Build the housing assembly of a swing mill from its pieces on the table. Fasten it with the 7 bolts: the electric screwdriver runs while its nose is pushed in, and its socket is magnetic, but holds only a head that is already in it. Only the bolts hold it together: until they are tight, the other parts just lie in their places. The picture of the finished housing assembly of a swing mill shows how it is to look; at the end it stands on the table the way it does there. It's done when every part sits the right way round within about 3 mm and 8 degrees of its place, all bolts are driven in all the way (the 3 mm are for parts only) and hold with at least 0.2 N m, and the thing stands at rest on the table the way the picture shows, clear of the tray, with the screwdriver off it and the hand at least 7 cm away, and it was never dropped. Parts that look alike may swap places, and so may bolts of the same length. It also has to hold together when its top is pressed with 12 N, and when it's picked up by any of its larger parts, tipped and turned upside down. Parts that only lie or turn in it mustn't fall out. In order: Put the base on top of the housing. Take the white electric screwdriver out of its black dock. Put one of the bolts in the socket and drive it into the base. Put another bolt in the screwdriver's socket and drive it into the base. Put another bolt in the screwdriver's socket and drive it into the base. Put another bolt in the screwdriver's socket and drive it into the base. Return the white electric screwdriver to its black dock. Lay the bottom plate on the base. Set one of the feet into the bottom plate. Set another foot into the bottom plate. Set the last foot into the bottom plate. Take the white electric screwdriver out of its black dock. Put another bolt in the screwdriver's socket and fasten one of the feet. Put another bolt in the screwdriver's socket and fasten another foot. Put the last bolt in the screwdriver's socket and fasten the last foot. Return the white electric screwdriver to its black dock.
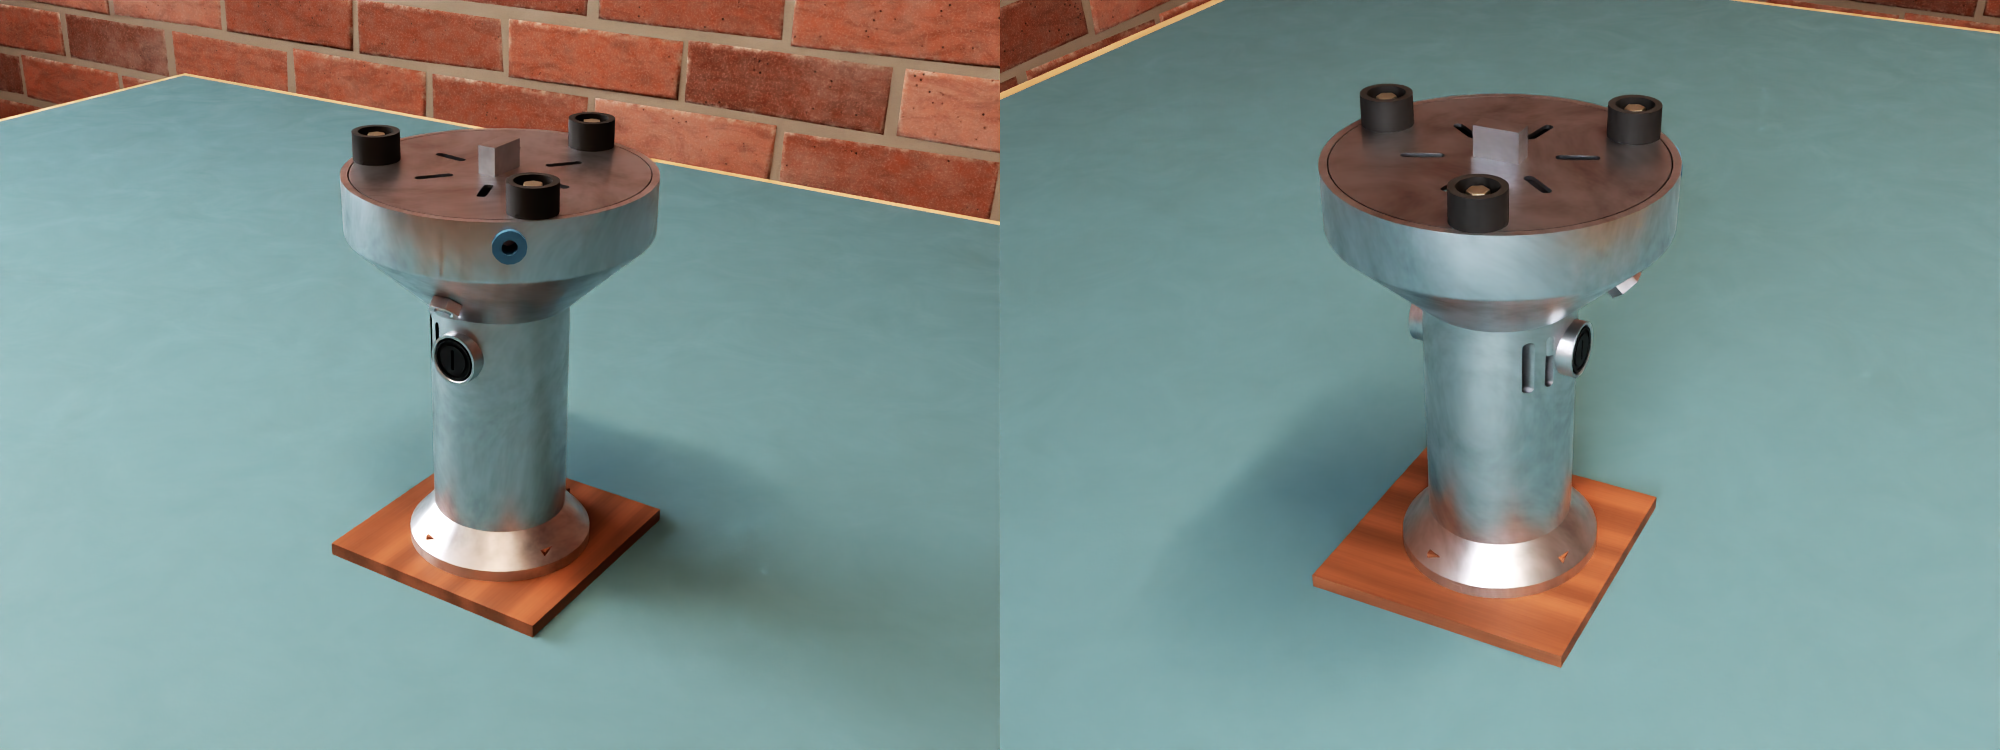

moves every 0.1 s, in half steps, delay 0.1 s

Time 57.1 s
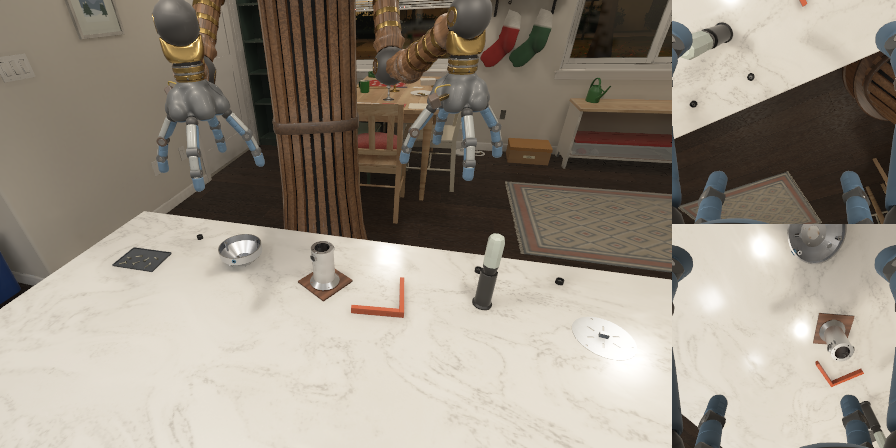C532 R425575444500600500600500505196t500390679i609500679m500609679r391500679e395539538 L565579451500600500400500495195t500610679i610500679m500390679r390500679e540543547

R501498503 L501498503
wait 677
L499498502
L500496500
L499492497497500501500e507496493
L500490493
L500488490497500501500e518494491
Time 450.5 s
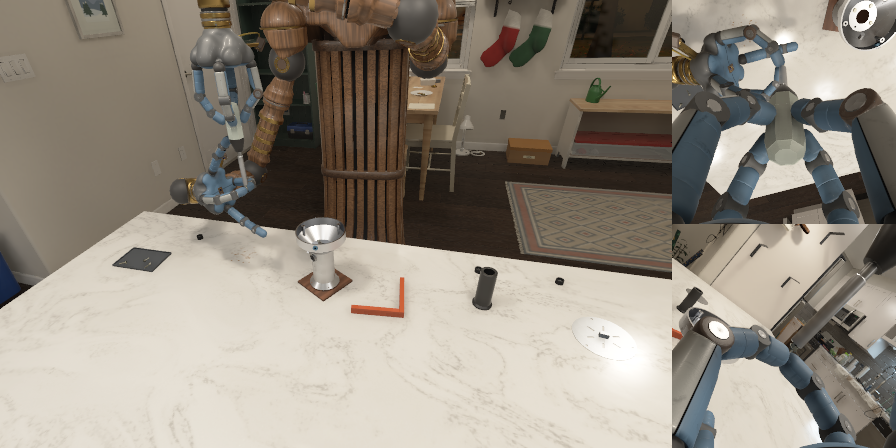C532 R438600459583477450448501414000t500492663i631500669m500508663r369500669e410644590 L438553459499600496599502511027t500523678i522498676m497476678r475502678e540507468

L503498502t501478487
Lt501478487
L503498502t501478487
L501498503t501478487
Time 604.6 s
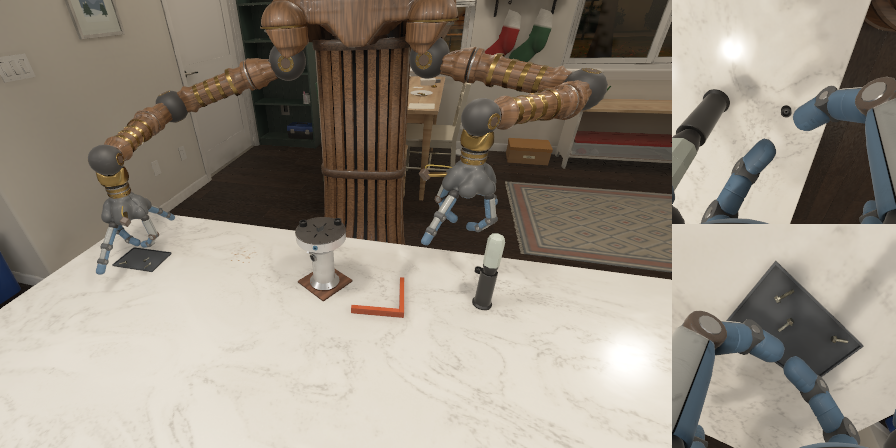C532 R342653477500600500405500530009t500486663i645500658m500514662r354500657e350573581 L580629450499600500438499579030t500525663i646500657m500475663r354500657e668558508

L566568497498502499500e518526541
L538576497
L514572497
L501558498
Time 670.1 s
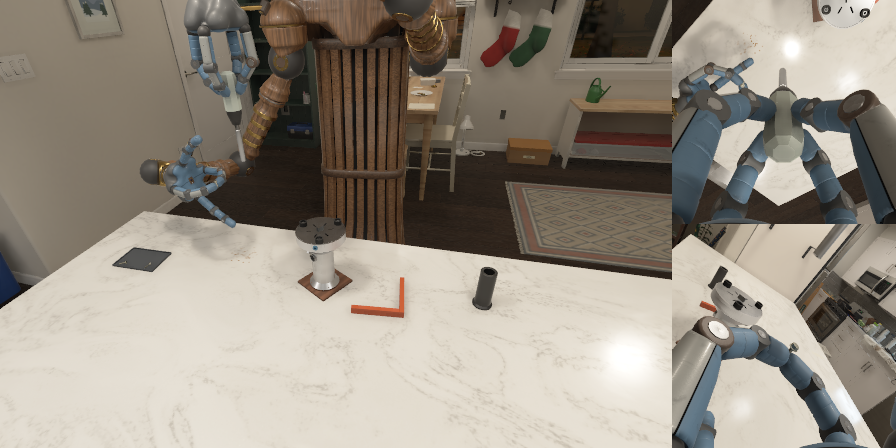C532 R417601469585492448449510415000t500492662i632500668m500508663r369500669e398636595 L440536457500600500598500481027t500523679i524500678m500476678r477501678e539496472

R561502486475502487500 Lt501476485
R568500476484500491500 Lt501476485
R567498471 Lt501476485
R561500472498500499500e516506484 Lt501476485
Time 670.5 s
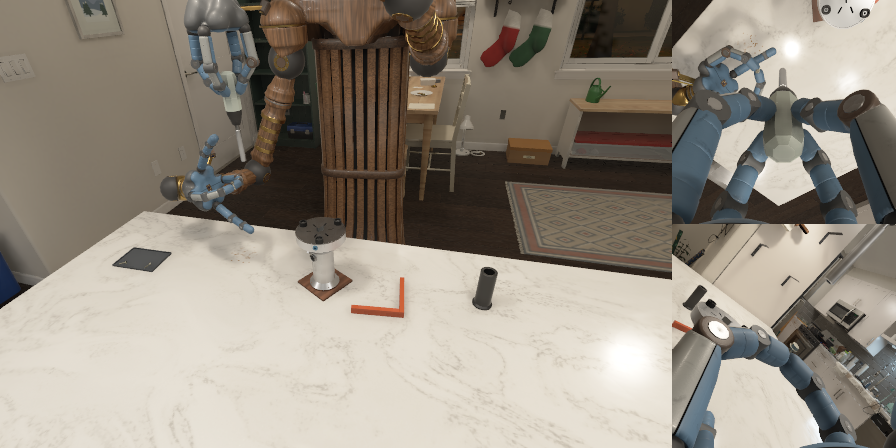C532 R430601464583477450449500414000t500492662i632500668m500508663r369500669e414644591 L440536457500600500598500481027t500523679i524500678m500476678r477501678e539496472

R548500477 Lt501476485
R531498483 Lt501476485
R516496491 Lt501476485
R508498498 Lt501476485
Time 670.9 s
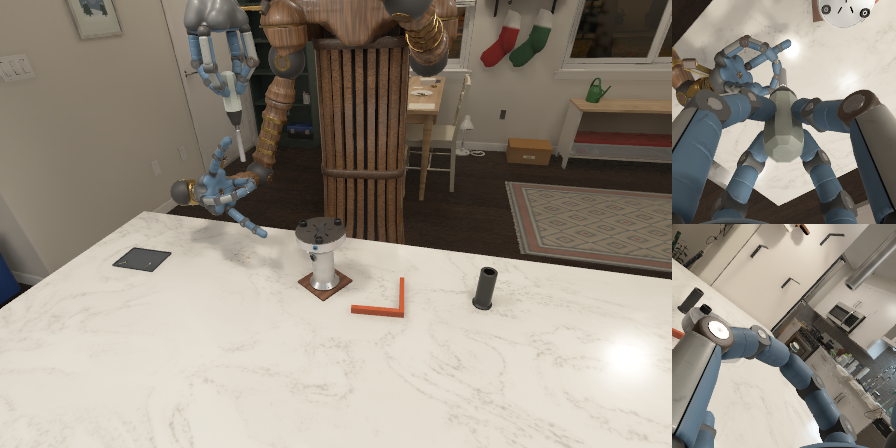C532 R439601459583477450449500414000t500492662i632500668m500508663r369500669e417645588 L440536457500600500598500481027t500523679i524500678m500476678r477501678e539496472

Lt501476485
Lt501476485
Lt501476485
Lt501476485
Lt501476485
Lt501476485
Lt501476485
Lt501476485
Lt501476485
Lt501476485
Lt501476485
Lt501476485
Lt501476485
Lt501476485
Lt501476485
Lt501476485
Lt501476485
Lt501476485
Lt501476485
Lt501476485
Lt501476485
Lt501476485
Lt501476485
Lt501476485
Lt501476485
Lt501476485
Lt501476485
Rm500497497 Lt501476485
Lt501476485m501533477
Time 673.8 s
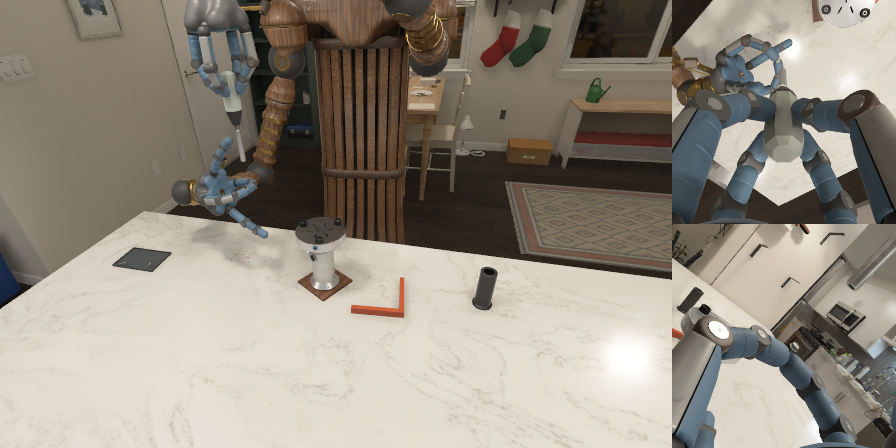C532 R439601459583477450448501414000t500492662i632500668m500508663r369500669e417645588 L440536457500600500598500481027t500523679i524500678m500476678r477501678e539496472

Lt501476485
Lt501476485
Lt501476485r529500482
Lt501476485
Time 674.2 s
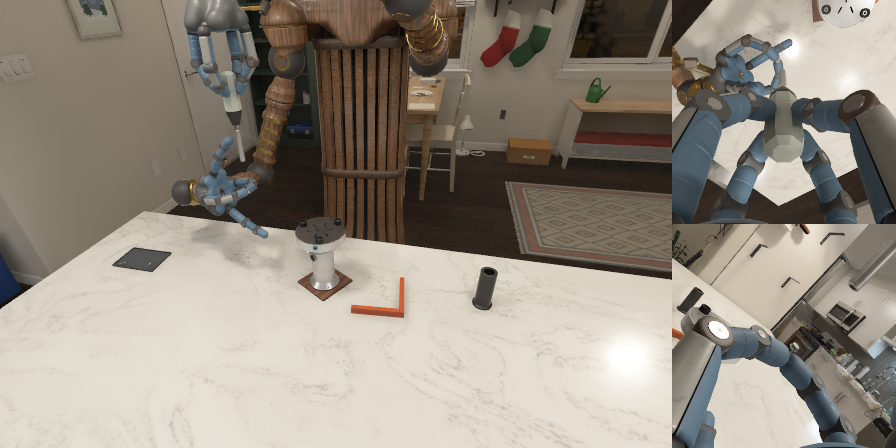C532 R439601459583477450448501414000t500492662i632500668m500509662r369500669e417645588 L440536457500600500598500481027t500523679i524501678m500476678r477501678e539496472

Lt501476485
Lt501476485
Lt501476485
Lt501476485
Lt501476485
Lt501476485
Lt501476485
Lt501476485m500533478
Lt501476485
Lt501476485
Lt501476485
Lt501476485r529501482
Lt501476485
Lt501476485
Lt501476485i471500482
Lt501476485
Lt501476485
Lt501476485
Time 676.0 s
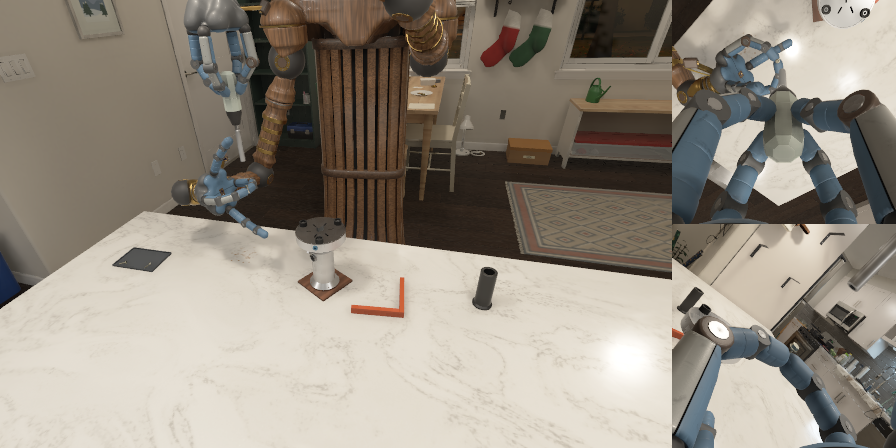C532 R439601459583477450448501414000t500492662i632500668m500509662r369500669e417645588 L440536457500600500598500481027t500523679i524500678m500476678r477501678e539496472

Lt501476485
Lt501476485
L503498502500502500500t501476485
L502500504500506500500t501476485
L501506506498510499500t501476485
L500514507497516501500t501476485i471501482
L497520508499522502500t501476485
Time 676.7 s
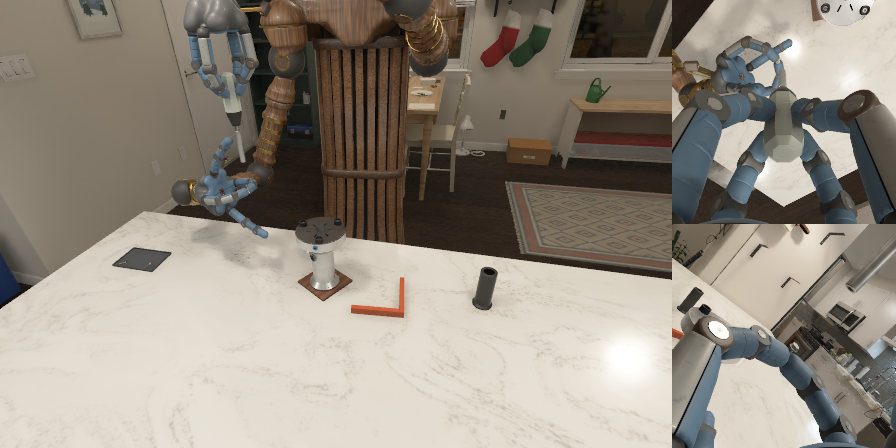C532 R439601459583477450448501414000t500492662i632500668m500509662r369500669e417645588 L440537457500600500597499476027t500523679i524500678m500476678r477501678e539497472

L494524508500526500500t501475485
L493524510498528499500t501475485e489514498
L493522510497528501500t501475485
L497522508497524501500t501475485
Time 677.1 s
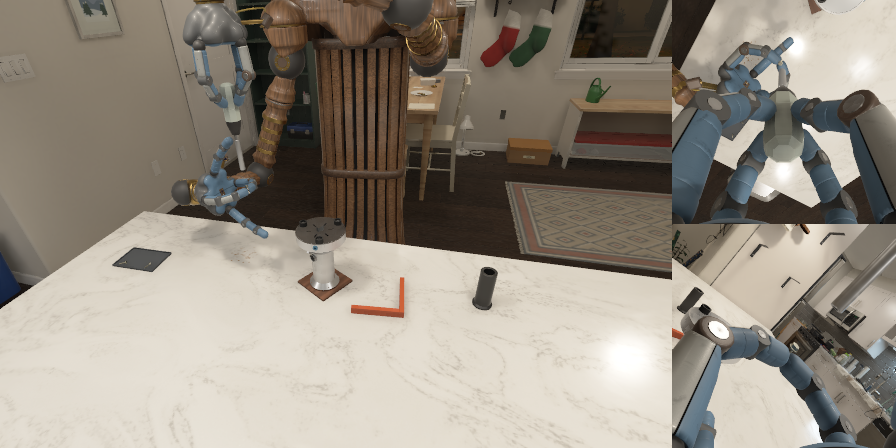C532 R439601459583477450448501414000t500492662i632500668m500509662r369500669e417645588 L438543458500600499591499459027t500523679i524500678m500476678r477500678e538500471

L501524506500514500500t501475485
L502522504500508500500t501475485
L502520504t501475485
L502516504t501475485
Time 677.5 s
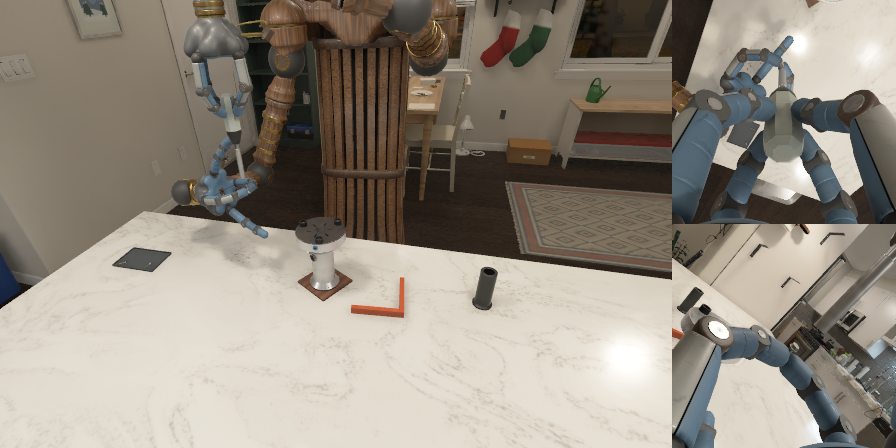C532 R439601459583477450448501414000t500492662i632500668m500509662r369500669e417645588 L437549459500600498585499447027t500523679i524500678m500476678r477500678e538504469

Lt501475485
Lt501475485
Lt501475485
Lt501475485
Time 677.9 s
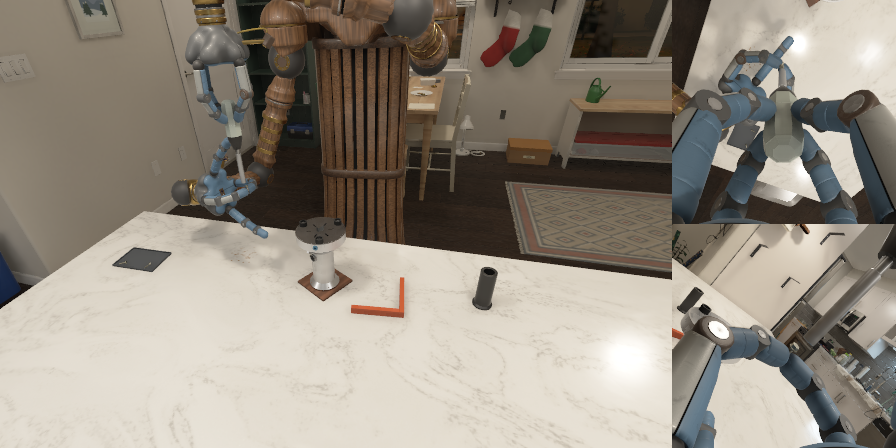C532 R439601459583477450448501414000t500492662i632500668m500509662r369500669e417645588 L437551459500600498585499447027t500523679i524500678m500476678r477500678e538505469

Lt501475485
Lt501475485
Lt501475485
Lt501475485
Lt501475485
Lt501475485
Lt501475485
Lt501475485
Lt501475485
Lt501475485
Lt501475485
Lt501475485
Lt501475485
Lt501475485
Lt501475485
Lt501475485
Lt501475485
Lt501475485
Lt501475485
Lt501475485
Lt501475485m501533479
Lt501475485
Lt501475485
Lt501475485
Lt501475485
Lt501475485
Lt501475485
Lt501475485
Rt500501500 Lt501475485
Lt501475485
Lt501475485
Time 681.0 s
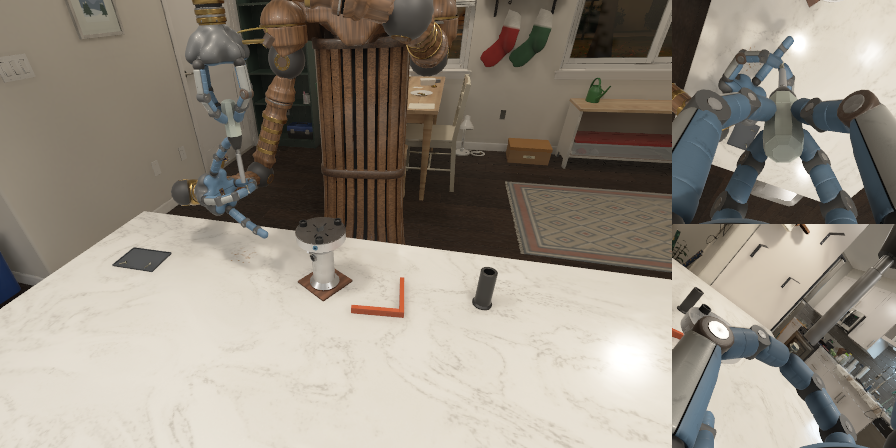C532 R439601459583477450448501414000t500492662i632500668m500509662r369500669e417645588 L437551459500600498585499447027t500523679i524500678m500476678r477500678e538505469

Lt501475484
Lt501475484m500533479
Lt501475485
Lt501475485
Lt501475485
Lt501475485
Lt501475485
L508500503t501475485e502500501
L513506502t501475484
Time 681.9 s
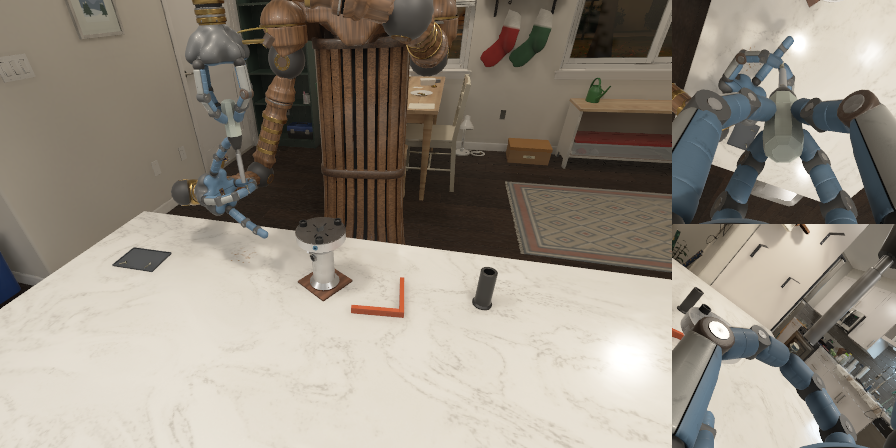C532 R439601459583477450448501414000t500493662i632500668m500509662r369500669e417645588 L437551459500600498585499447027t500523679i524500678m500476678r477500678e538505469

L513506502t501475484
R502496501 L508502503t501475485
L503500502t501475485
L503500502t501475485
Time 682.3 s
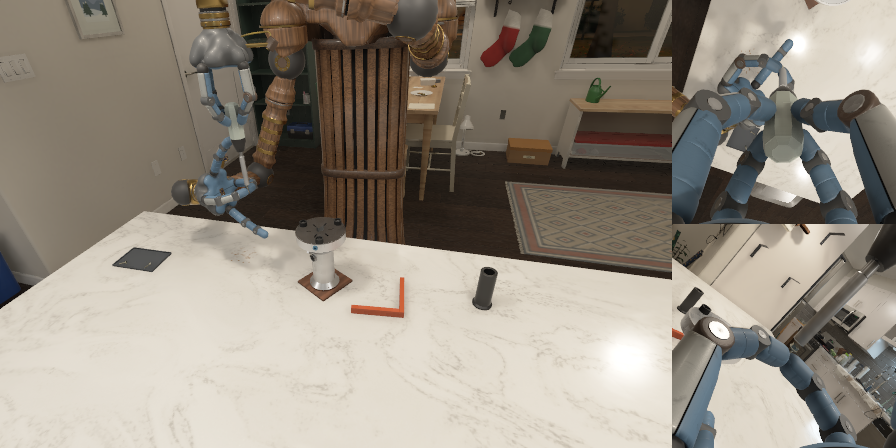C532 R439601459583477450448501414000t500493662i632500668m500509662r369500669e417645588 L439553459500600498585499447027t500523678i524500678m500476678r477500678e540506468

L502500504t501475484
L501498503t501475484
Lt501475484
Rt500501499 L504498501t501475484
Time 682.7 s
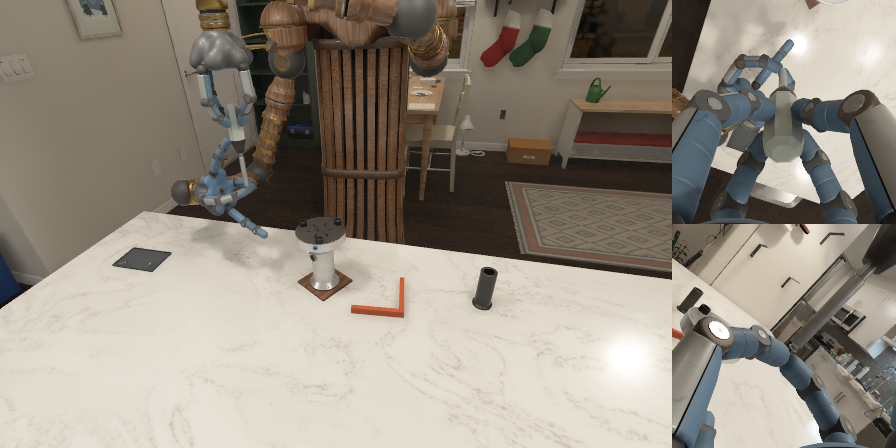C532 R439601459583477450448501414000t500492663i632500668m499509662r369500669e417645588 L438554459500600498585499447027t500523678i524500678m500476678r477500678e540506468

Lt501475484
L502498504t501475484
Lt501475484
Lt501475484
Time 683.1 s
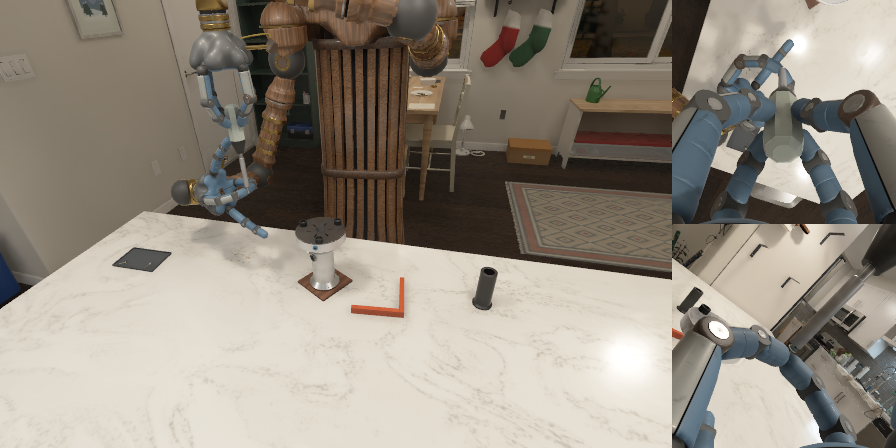C532 R439601459583477450448501414000t500492663i632500668m499509662r369500669e417645588 L438554459500600498585499447027t500523678i524500678m500476678r477500678e540506468

L502498504t501475484
L501498506t501475484
Lt501475484
Rm501497498 L503498502t501475484
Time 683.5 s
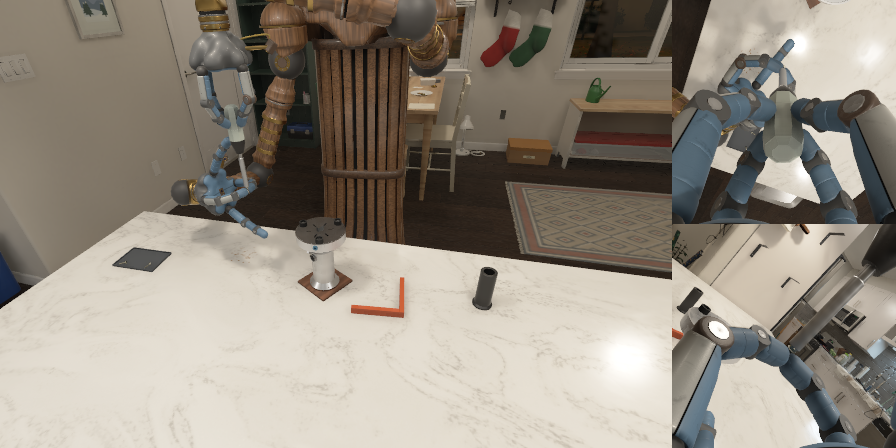C532 R439601459583477450448501414000t500492663i632500668m499509662r369500669e417645588 L438554460500600498585499447027t500523678i524500678m500476678r477500678e540506468

Lt501475484
L506498499t501475484
Rm500497498 Lt501475484
L507496500t501475484
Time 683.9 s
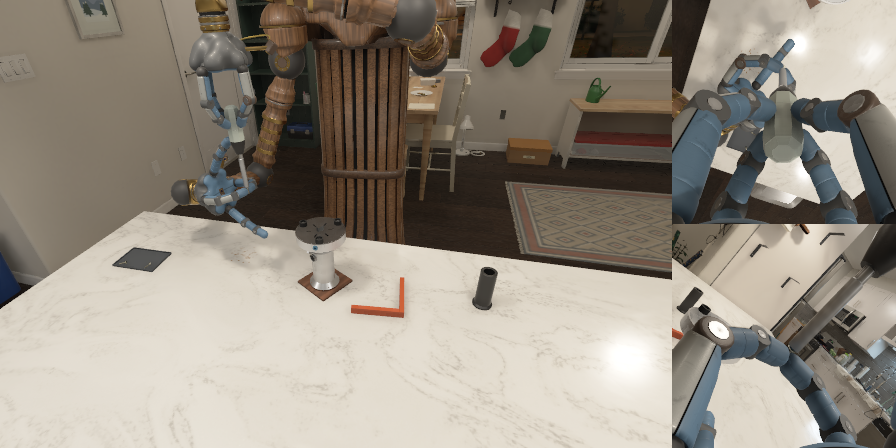C532 R439601459583477450448501414000t500492663i632500668m500509662r369500669e417645588 L438555459500600498585499447027t500523678i524500678m500476678r477500678e540507468

L506494502t501475484
L503492502t501475484m500533478
L502490501t501475484
L502490501t501475484
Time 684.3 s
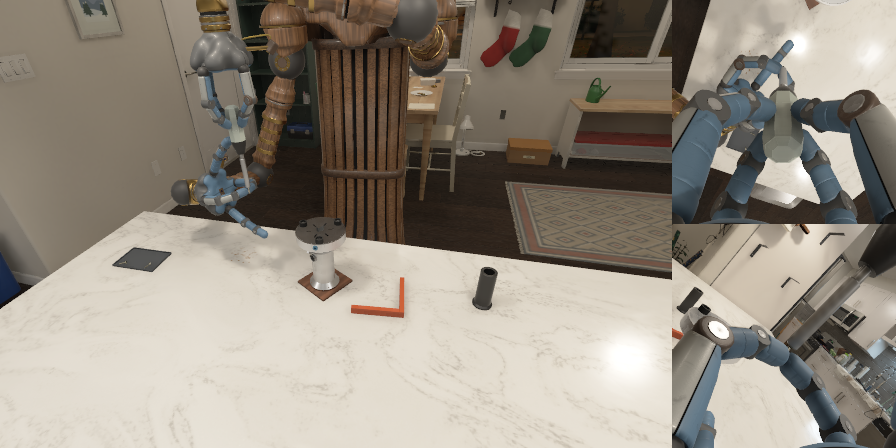C532 R439601459583477450448501414000t500492663i632500668m500508662r369500669e417645588 L439554459500600498585499447027t500522678i524500678m500476678r477500678e540507468

Lt501475484
R503500502 Lt501475484
Lt501475484
Lt501475484
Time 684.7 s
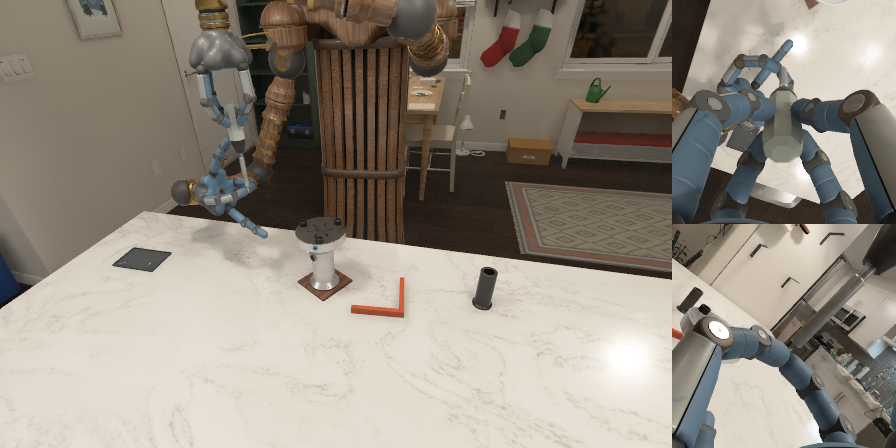C532 R439601459583477450448501414000t500493662i632500668m500507662r369500669e417645588 L438554459500600498585499447027t500522678i524500678m500476678r477500678e540506468

Lt501475484
Lt501475484
Lt501475484
Lt501475484
Lt501475484
Lt501475484
Lt501475484
Lt501475484
Lt501475484
Lt501475484
Lt501475484
Lt501475484
Lt501475484
Lt501475484
Lt501475484
Lt501475484
Lt501475484
Lt501475484
Lt501475484
Lt501475484
Lt501475484
Lt501475484
Lt501475484
Lt501475484
Lt501475484
Lt501475485
Lt501475485i471500482
Lt501475484
Lt501475484
Lt501475485i471501482
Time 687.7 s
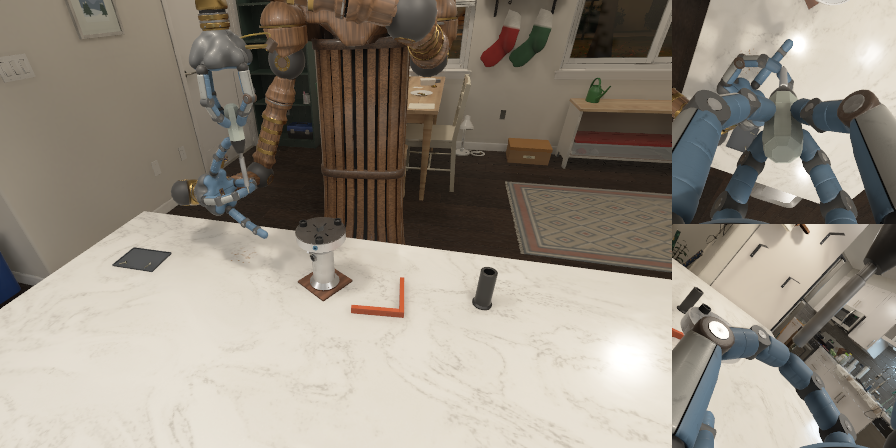C532 R439601459583477450448501414000t500493662i632500668m500507662r369500669e417645588 L438554459500600498585499447027t500522678i524500678m500476678r477500678e540506468

Lt501475485r529500481
Lt501475485
Lt501475485
Lt501475485
Lt501475485
Lt501475485
Lt501475485
Lt501475485
Lt502476485
Lt502476485
Lt502475485r529501482
Lt502475485
Lt502475485
Lt502475485
Lt502475485
Lt502475485
Lt502475485
Lt502475485
Lt502476485
Rt500500499i503500498m500501500r497500498 Lt502476485
Rt500496500i509500494m500504501r490500493 Lt502475485
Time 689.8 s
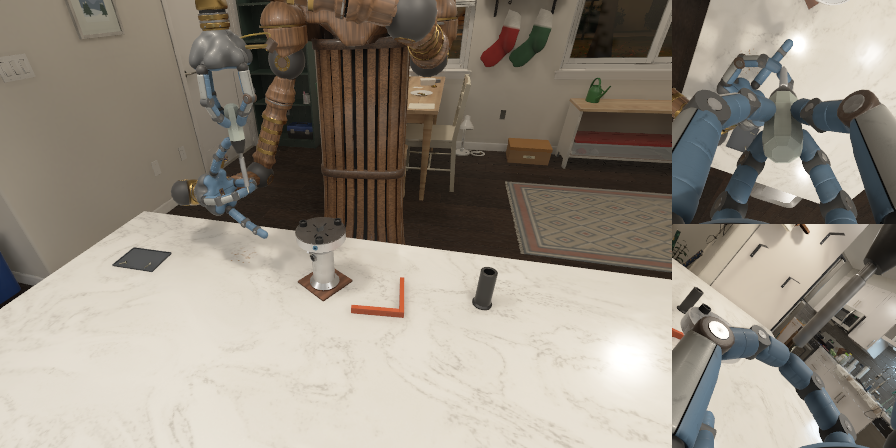C532 R439601459583477450448501414000t500493662i632500668m500507662r369500669e417645588 L438554459500600498585499447027t500522678i524500678m500476678r477500678e540506468

Rt500494500i511500492m500506501r486500490 Lt502475485
Rt500494501i511500492m500506501r489500491 Lt502475485
Ri507500494 Lt502476485
Rr497500497 L503494502t502475485
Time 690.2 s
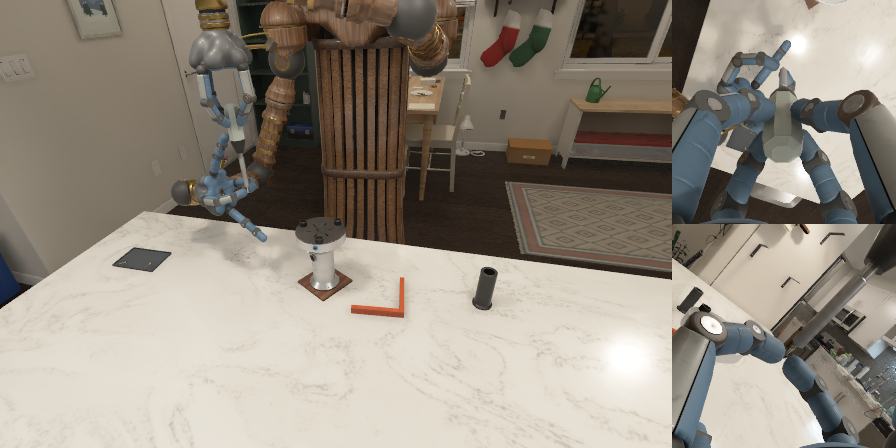C532 R439601459583477450448501414007t500486663i644500660m500513662r357500660e417645588 L438554459500600498585499447027t500522678i524500678m500476678r477500678e540506468

Rr496500496 L502484504t502475485
L505472503t502475485e495486507
L526472501500496500500t502475485
Rr497500497 L551480496500492500500t502475485
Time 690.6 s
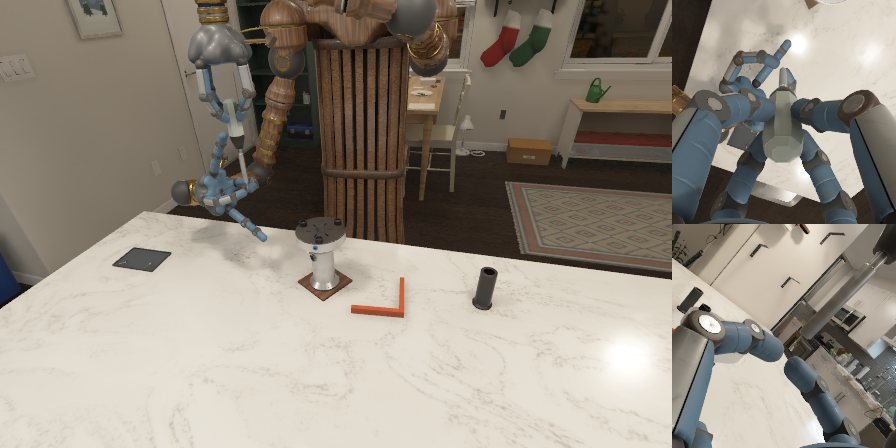C532 R439601459583477450448501414009t500486663i646500657m500514663r357500660e417645588 L439550459500600498585499447027t500522678i524500678m500476678r477500678e540505468

L577496490500488500500t502475485e567498481
L593508489500484500500t502475485
R502498501499498504500r497500497 L600516486501484498500t502475485e591506480
R496500502502494508500 L598522485503484499500t502475485
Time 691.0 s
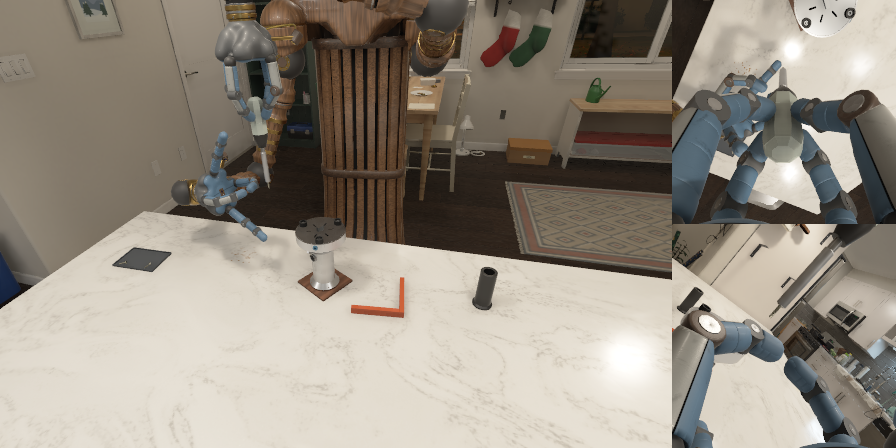C532 R439601459583477450449500414009t500486663i646500657m500514663r358500661e417645588 L456551457500600497590499456027t500522678i524500678m500476678r477500678e554503465

R491502503505490513500 L596520484503484499500t502475485e591512488
R489504502507484517500r497500497 L597518487501484498500t502475485
R487504505510480521500 L596516488501484498500t502475485m500534478e587510497
R484502509510480524500r497500497 L593520489501484498500t502475485
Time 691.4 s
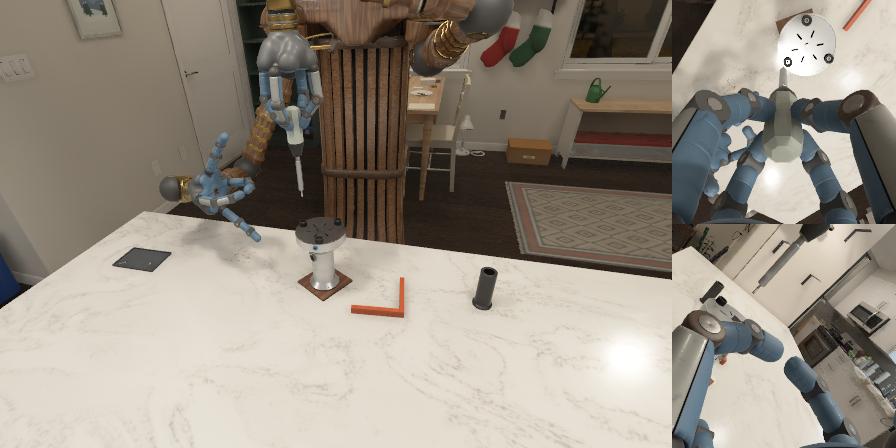C532 R437602459590488457457499410009t500486663i646500657m500514663r359500662e405640586 L476556453501600498594499467027t500522678i524500678m500476678r477500678e575505462

R485500507508482523500r497500497 L587526490501486498500t502475485e578516503
R489500505508484520500r494500494 L579532491501486498500t502475484
R495502504507488515500 L556540493501488498500t502475485r529500482
R498500503503492509500r493500494 L531544494500492500500t502475485e528526498
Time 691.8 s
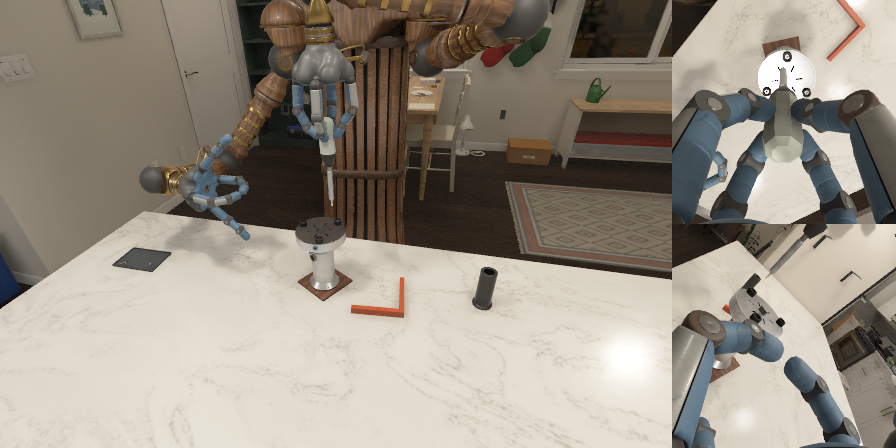C532 R434604461595506469469499405009t500486663i646500657m500514663r361500663e389629581 L494563451501600498598498478027t500522678i524500678m500476678r477500678e594509463

R501500503501496506500 L512540496t502475485
Rr497500497 L506526499t502475484
Rr497500497 L502512501t502475484
Rr497500497 Lt502475485
